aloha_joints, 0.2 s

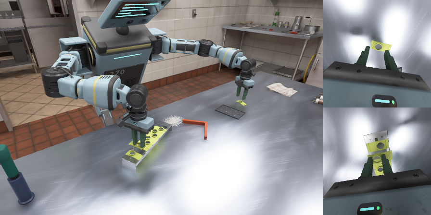R joints 120 32 -96 80 -92 86 -65, 600 -201 89, 2 -6 -100, -91 -41 0, 25. L joints 112 63 -92 57 92 -80 -109, 545 596 45, 0 -1 -100, 97 -23 0, 42. Torso joints 360. Base. Camera 1144 -490 601, -70 52 -49, 60 80 0
[1.962, 1.105, -1.608, 1.003, 1.612, -1.401, -1.907, 0.38, 2.098, 0.550, -1.668, 1.403, -1.614, 1.503, -1.136, 0.23, 0.360, 0.000, 0.000, 0.000]

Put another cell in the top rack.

[1.951, 1.098, -1.609, 0.999, 1.606, -1.390, -1.900, 0.38, 2.075, 0.540, -1.673, 1.397, -1.631, 1.478, -1.127, 0.18, 0.360, 0.000, 0.000, 0.000]
